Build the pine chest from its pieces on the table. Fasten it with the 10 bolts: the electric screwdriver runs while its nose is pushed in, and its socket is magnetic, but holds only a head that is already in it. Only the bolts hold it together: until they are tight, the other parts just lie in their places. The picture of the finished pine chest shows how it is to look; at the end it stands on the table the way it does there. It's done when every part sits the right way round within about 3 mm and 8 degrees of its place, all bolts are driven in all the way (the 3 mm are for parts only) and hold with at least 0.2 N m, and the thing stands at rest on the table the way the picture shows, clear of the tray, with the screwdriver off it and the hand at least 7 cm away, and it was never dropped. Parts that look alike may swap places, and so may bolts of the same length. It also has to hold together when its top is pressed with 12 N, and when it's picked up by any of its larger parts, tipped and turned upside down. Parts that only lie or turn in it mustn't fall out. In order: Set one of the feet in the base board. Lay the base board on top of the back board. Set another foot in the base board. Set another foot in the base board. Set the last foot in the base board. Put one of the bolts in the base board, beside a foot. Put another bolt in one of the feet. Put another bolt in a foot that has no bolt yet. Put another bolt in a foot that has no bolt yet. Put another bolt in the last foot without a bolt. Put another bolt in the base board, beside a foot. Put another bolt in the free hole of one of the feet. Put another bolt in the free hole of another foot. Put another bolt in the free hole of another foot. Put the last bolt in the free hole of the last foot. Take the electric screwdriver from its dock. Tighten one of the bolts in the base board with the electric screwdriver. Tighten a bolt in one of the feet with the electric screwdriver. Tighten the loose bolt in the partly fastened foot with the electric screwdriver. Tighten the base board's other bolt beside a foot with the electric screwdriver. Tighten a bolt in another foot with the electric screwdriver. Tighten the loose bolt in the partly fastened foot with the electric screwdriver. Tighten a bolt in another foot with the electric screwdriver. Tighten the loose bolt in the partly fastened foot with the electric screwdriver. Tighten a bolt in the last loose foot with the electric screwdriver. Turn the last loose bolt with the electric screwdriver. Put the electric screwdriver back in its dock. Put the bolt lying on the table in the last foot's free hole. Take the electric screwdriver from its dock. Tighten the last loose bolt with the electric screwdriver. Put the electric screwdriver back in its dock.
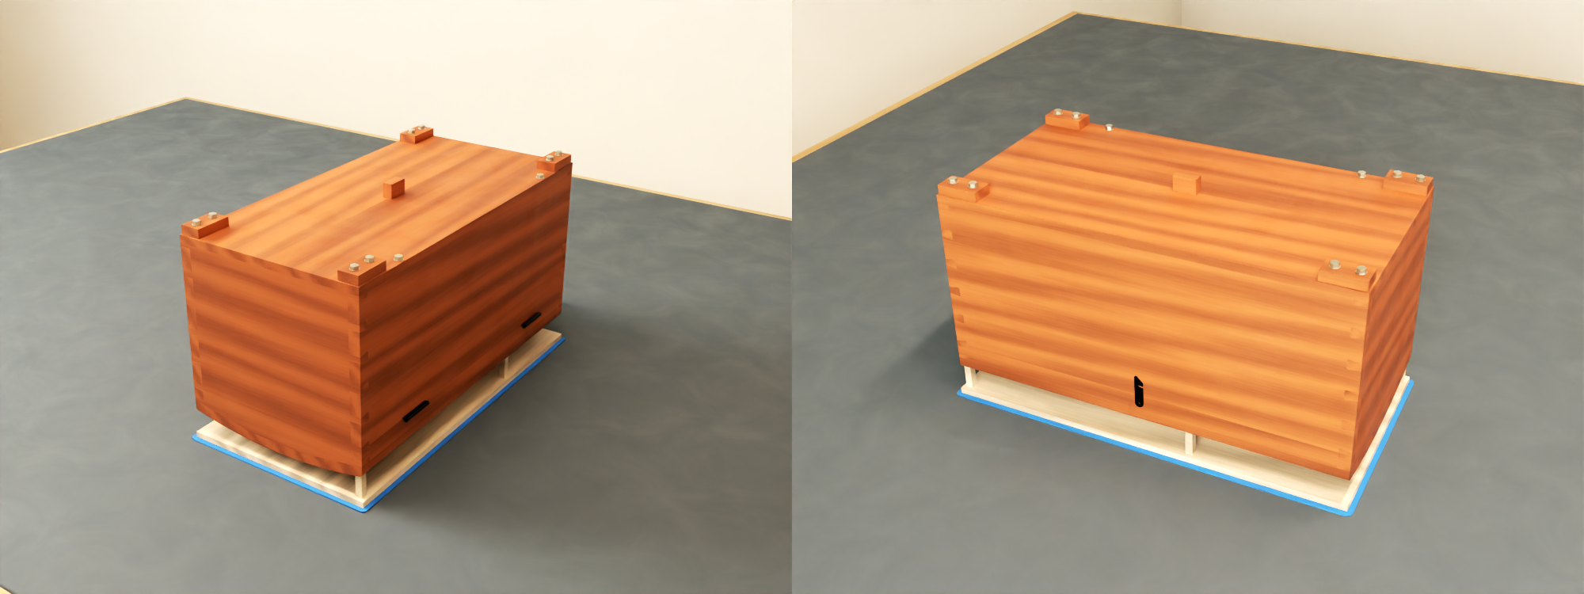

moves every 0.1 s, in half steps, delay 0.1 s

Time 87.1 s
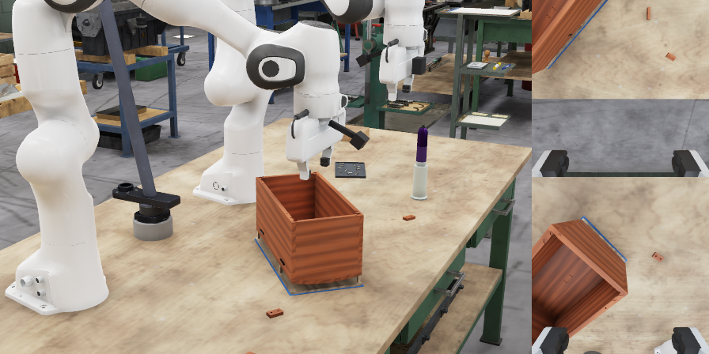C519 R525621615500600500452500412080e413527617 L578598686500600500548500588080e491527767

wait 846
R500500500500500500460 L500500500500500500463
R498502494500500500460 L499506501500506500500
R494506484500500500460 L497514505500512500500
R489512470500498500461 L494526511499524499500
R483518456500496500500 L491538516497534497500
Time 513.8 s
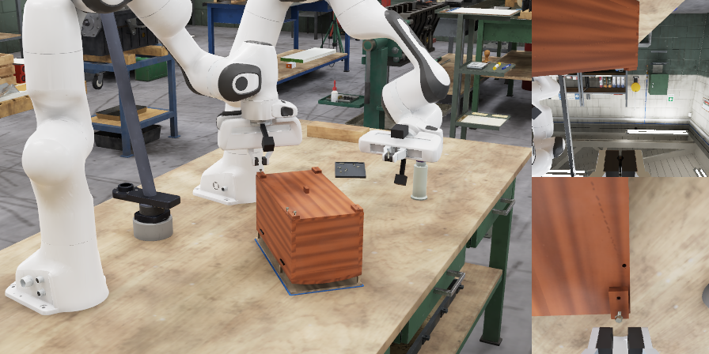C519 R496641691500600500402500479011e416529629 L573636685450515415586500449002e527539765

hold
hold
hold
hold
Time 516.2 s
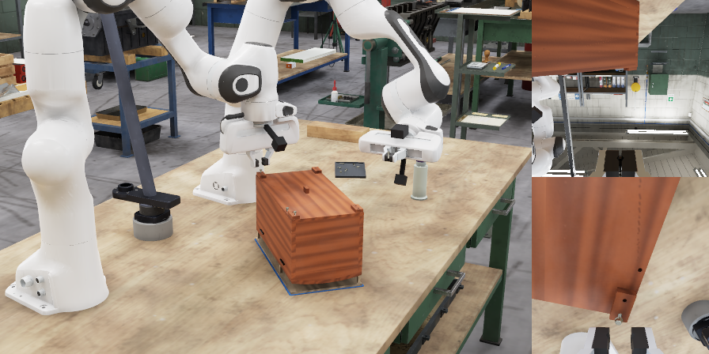C519 R496642691500600500423500436013e417529629 L573636685450515415586500449002e527539765

R501508501500398500500
R500508500499410499500
R500508500499432499500
R500508500500460500500
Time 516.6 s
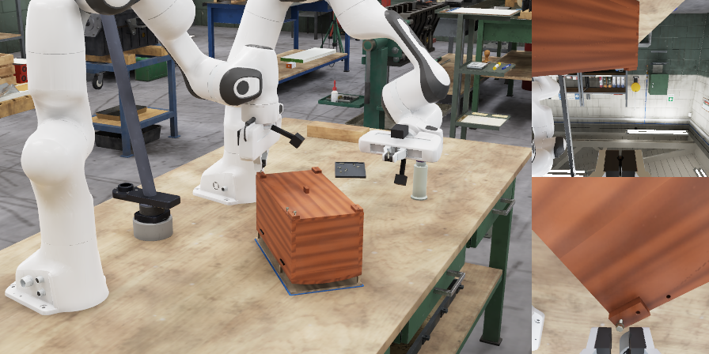C519 R497644691500600500478500402013e418529629 L573636685450515415586500449002e527539765

R500510500500482500500
R500506500
R500504500500500500500
hold
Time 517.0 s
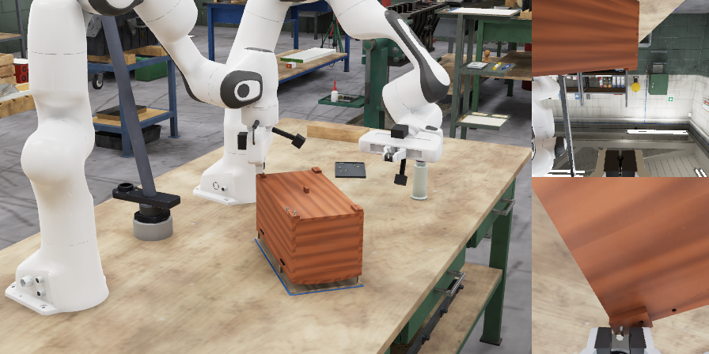C519 R497645691500600500487500401013e419530629 L573636685450515415586500449002e527539765

hold
hold
R500500500500500500487
hold
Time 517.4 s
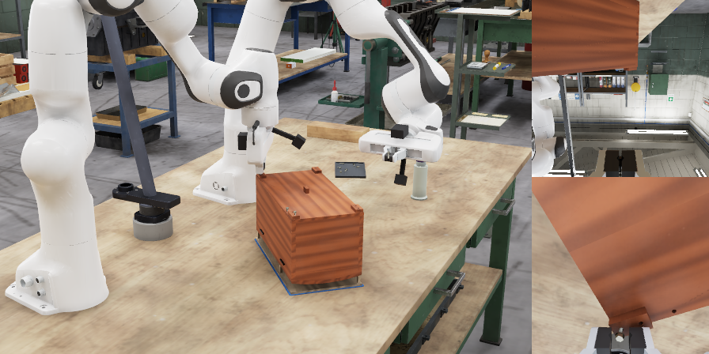C519 R497645691500600500486500401013e420530629 L573636685450515415586500449002e527539765

hold
hold
hold
hold
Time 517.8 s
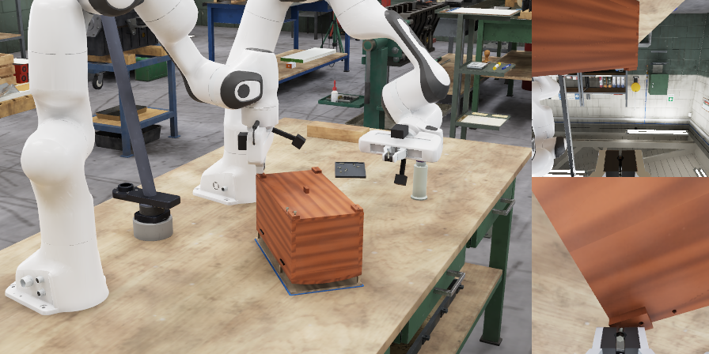C519 R497645691500600500486500401006e420530629 L573636685450515415586500449002e527539765

hold
hold
hold
hold
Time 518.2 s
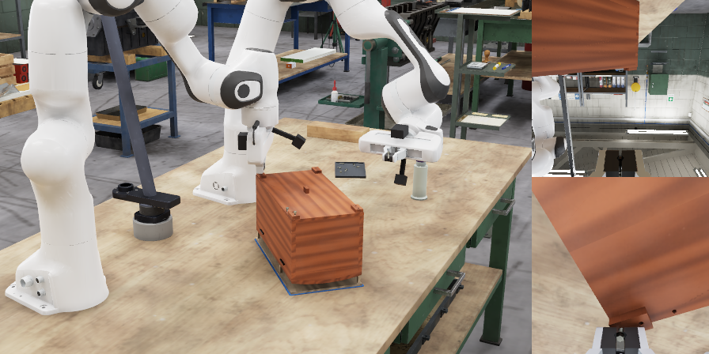C519 R497645691500600500486500401006e420530629 L573636685450515415586500449002e527539765

hold
hold
hold
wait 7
R500500500500496500500
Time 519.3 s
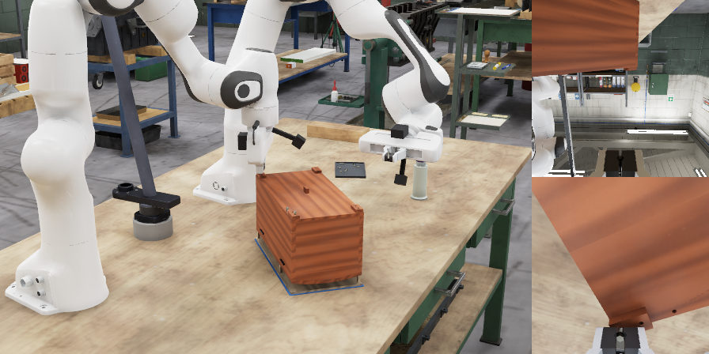C519 R497645691500600500486500401006e420530629 L573636685450515415586500449002e527539765

R500500500500480500500
R500500500500456500500
R500500500500426500500
R500500500500402500500
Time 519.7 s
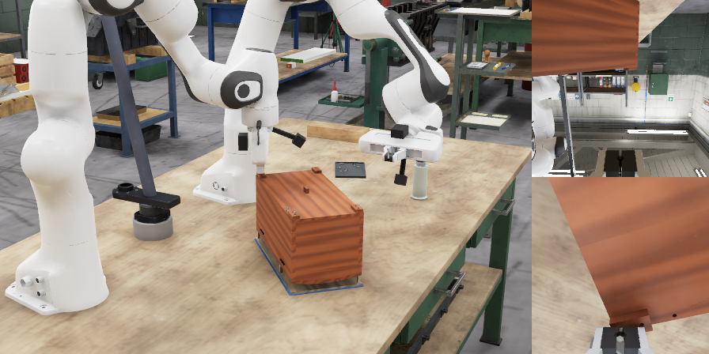C519 R497645691500600500510500400006e420530629 L573636685450515415586500449002e527539765

R500500500500392500500
R501500499500390500500
R501500499500388500500
R500500500501388499500
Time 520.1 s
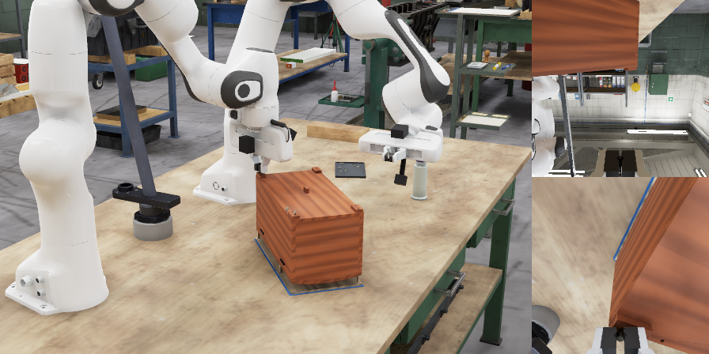C519 R497645691500600500579500438006e420530629 L573636685450515415586500449002e527539765

R501500501501390499500
R500500500499390499500
R500500500499388499500
R500500500500388500500
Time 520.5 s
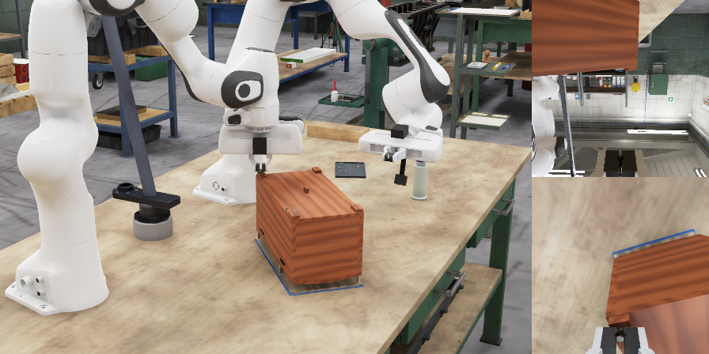C519 R497645691500600500598500517006e420530629 L573636685450515415586500449002e527539765

R500500500500388500500
R500500500500388500500
R500500500500388500500
R501500499500388500500
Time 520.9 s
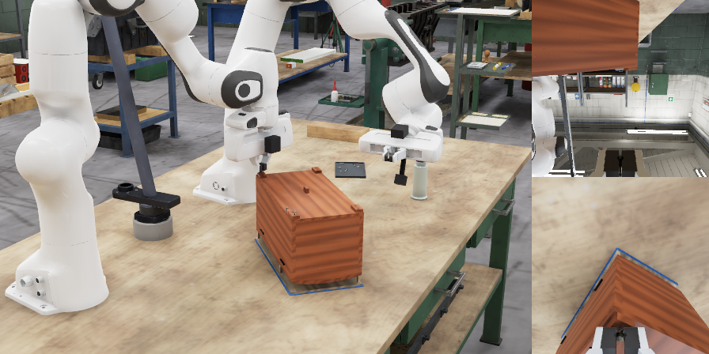C519 R497645691501600500553500585006e420530628 L573636685450515415586500449002e527539765

R500500500500388500500
R499502499500390500500
R499502499500392500500
R500500500499398501500
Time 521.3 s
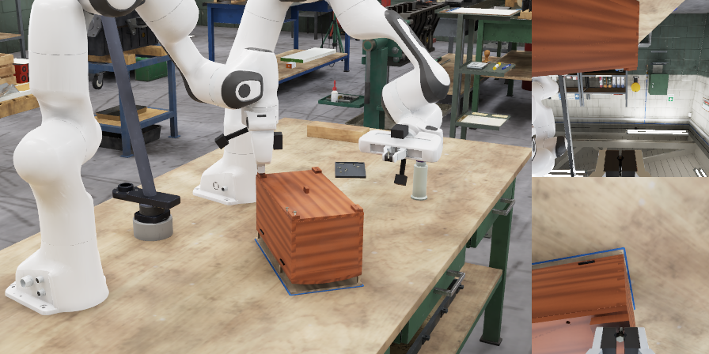C519 R497645691501600501472500596006e420530628 L573636685450515415586500449002e527539765

R500500500499420501500
R500500500500446500500
R500500500500474500500
hold
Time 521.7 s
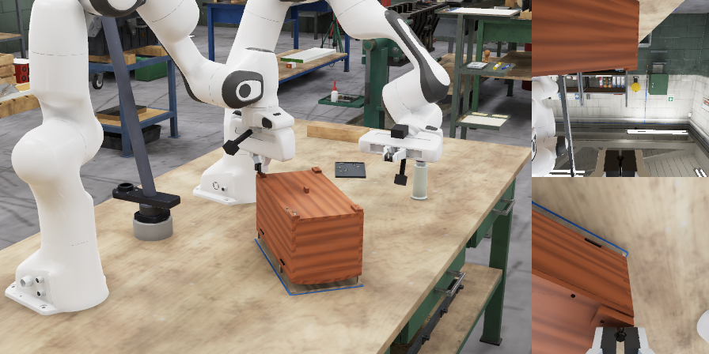C519 R497645691500600500427500569006e421530628 L573636685450515415586500449002e527539765

R500500500500500500500
hold
hold
hold
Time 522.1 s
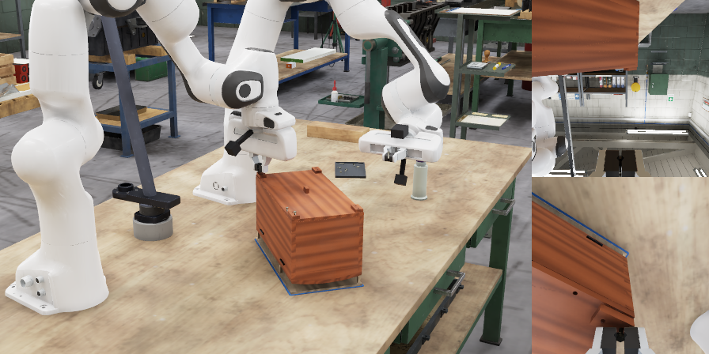C519 R497645691500600500427500568006e421530628 L573636685450515415586500449002e527539765

hold
hold
hold
hold
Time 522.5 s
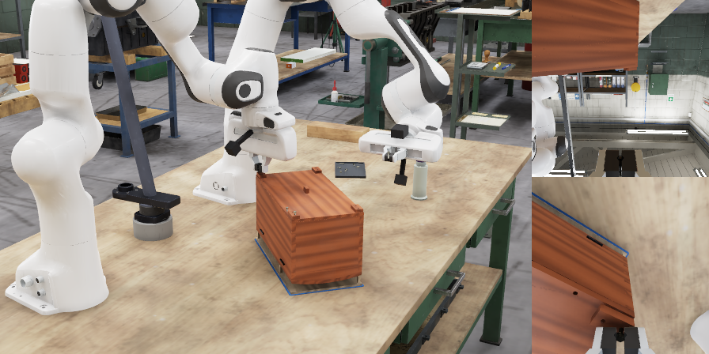C519 R497645691500600500427500568006e421530628 L573636685450515415586500449002e527539765

hold
R500498500
R500496500
R500494500
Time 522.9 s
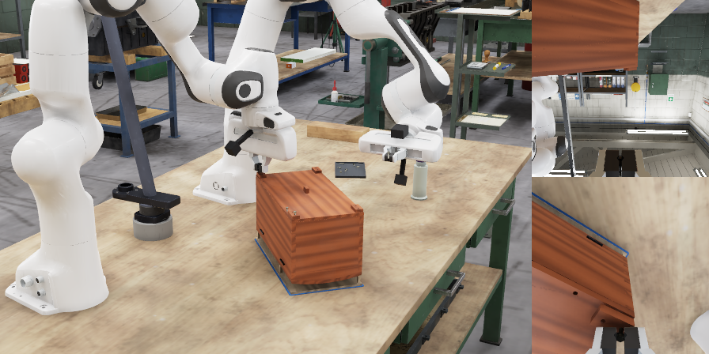C519 R497645691500600500427500568006e420530628 L573636685450515415586500449002e527539765

R500490500
R500488500
R500486500
R500488500500502500500
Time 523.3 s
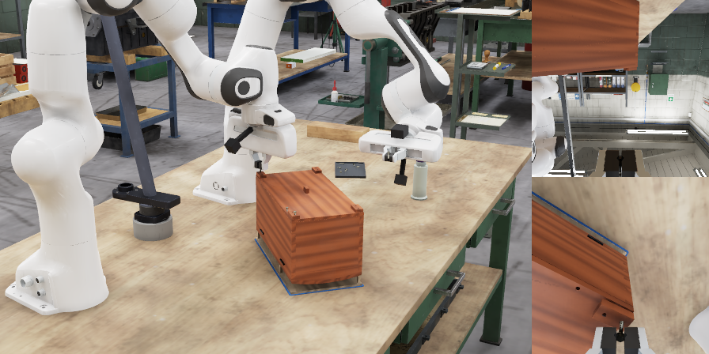C519 R497643691500600500427500568006e418529628 L573636685450515415586500449002e527539765

R500490500
R500494500500502500500
R500496500500502500500
hold
